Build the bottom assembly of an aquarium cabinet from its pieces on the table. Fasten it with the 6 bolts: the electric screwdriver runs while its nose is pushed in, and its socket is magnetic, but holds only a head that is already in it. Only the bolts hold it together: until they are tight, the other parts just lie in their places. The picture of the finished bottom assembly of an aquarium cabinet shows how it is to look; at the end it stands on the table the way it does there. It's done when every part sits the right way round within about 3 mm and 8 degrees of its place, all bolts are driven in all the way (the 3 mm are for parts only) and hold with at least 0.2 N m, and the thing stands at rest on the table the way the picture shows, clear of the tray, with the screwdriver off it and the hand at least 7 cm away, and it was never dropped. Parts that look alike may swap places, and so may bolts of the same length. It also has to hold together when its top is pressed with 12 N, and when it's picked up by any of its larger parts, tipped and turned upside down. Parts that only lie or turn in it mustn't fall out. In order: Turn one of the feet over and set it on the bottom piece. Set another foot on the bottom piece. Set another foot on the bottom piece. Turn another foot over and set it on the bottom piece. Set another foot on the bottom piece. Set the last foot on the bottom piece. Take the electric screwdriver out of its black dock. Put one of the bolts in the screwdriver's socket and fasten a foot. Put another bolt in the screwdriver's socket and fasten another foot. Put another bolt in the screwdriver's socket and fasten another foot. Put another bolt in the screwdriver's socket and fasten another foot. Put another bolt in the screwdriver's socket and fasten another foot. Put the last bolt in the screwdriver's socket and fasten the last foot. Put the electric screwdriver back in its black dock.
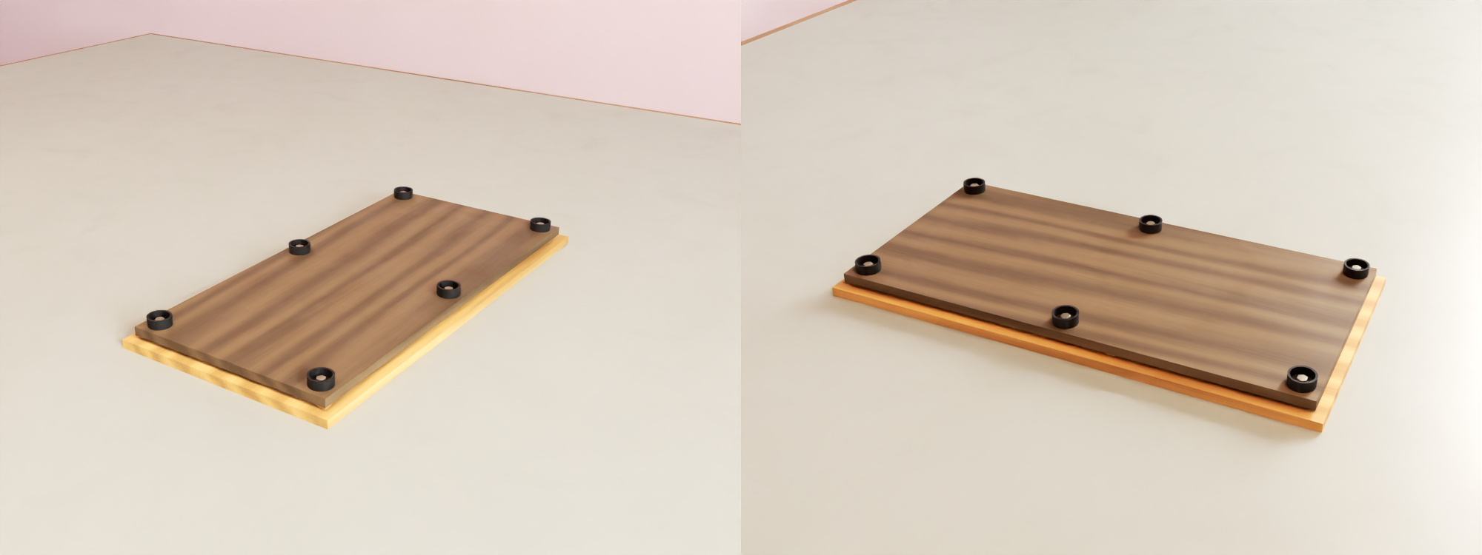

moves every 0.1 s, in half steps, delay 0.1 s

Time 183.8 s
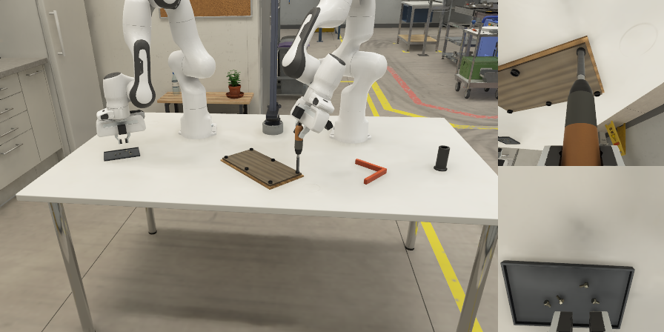C525 R360660656500600500591500541014e407513685 L539630589454588485530499405030e597508669

R498492500500464500500
R500492500500464500500
R500494500500462500500
R500494500500462498500
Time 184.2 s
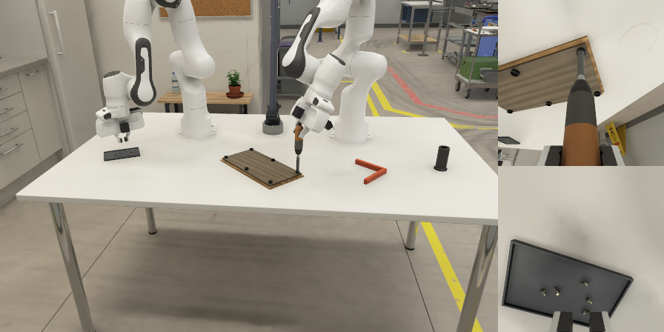C525 R360658656500600500576500565014e408512687 L539630589454588485530499405030e597508669

R500494498500464498500
R498494498500464500500
R500494498500462500500
R498492500500462500500
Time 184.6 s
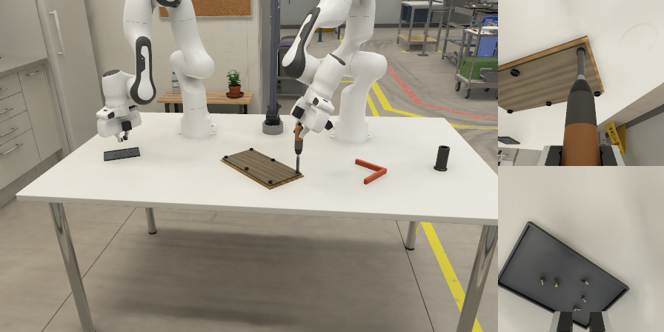C525 R359657655500600500555499584014e408512689 L539630589454588485530499405030e597508669

R500492500500464500500
R500494500500464500500
R500494500500462500500
R498494500500462500500
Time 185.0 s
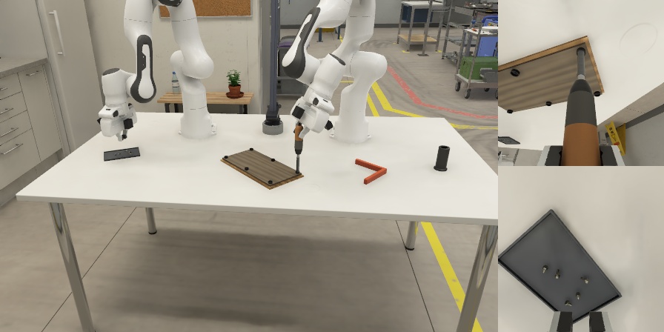C525 R359656655500600501529499596014e409511691 L539630589454588485530499405030e597508669

R500494498500464500500
R500494498500464500500
R500492498500462500500
R498492500500462500500
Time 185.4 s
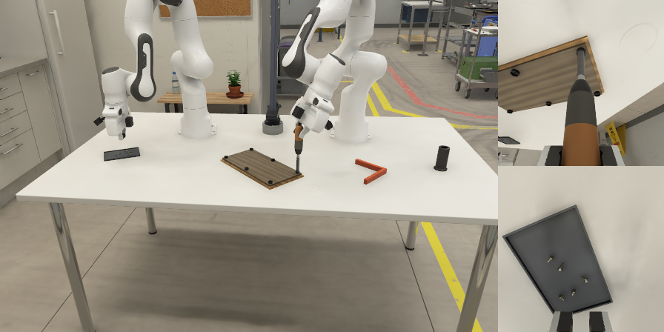C525 R359654655500600501501499600014e410510692 L539630589454588485530499405030e597508669

R498494500500464500500
R500494500500464500500
R500494498500464500500
R500492498500462500500
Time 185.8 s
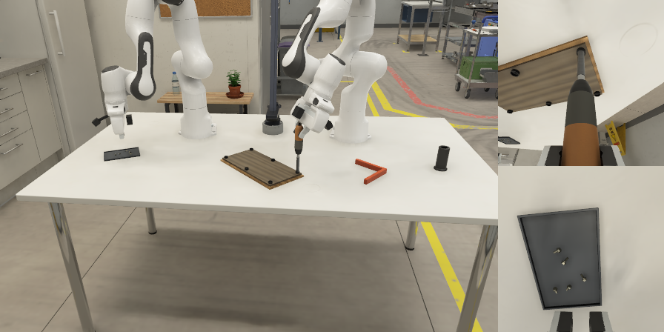C525 R359653655500600500473500596014e411510693 L539630589454588485530499405030e597508669

R500494500500462500500
R498494500500464500500
R498498500500464500500
R500500498498464502500
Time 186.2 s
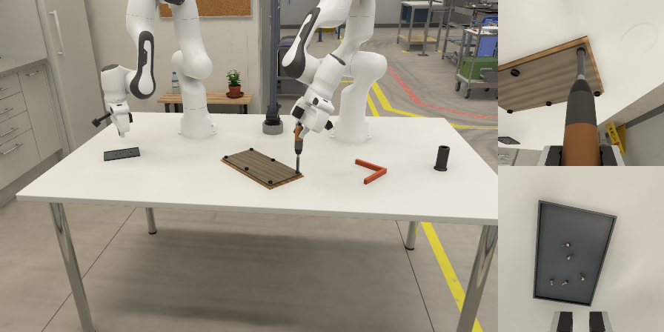C525 R359652655500600500447500585014e412509694 L539630589454588485530499405030e597508669

R500508500495464505500
R500518500493466507500
R498534498490474512500
R498550498485486515500
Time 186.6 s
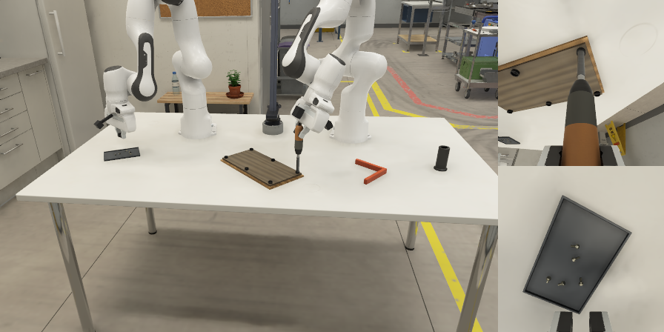C525 R359654655496600496427500568014e411510693 L539630589454588485530499405030e597508669

R500552500483496515500
R500540500486502513500
R500522498491502508500 L500500500
hold
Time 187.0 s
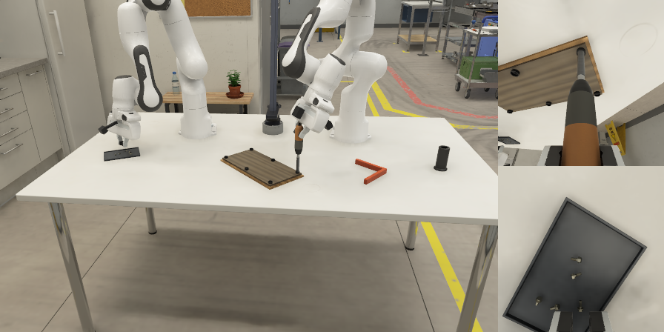C525 R358663654487598486424499565014e396516689 L539630589454588485530499405030e597508669

hold
hold
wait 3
R500506500500500500495
R500516500500502500500
